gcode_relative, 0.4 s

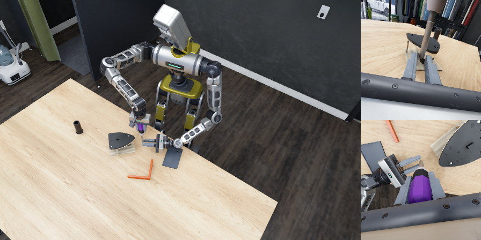R 469 -60 969, 0 1 -100, 17 -98 -1, 32. L 465 -51 835, 34 -94 0, -94 -34 0, 17. Base. Camera 1326 433 2222, -62 -19 -76, -35 94 5

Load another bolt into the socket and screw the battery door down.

T1 G91 G1 X0.0 Y0.0 Z0.0 A0.0 B0.0 C0.0 S0.3
T2 G91 G1 X0.0 Y0.0 Z0.0 A-0.1 B-0.1 C-0.1 S13.8
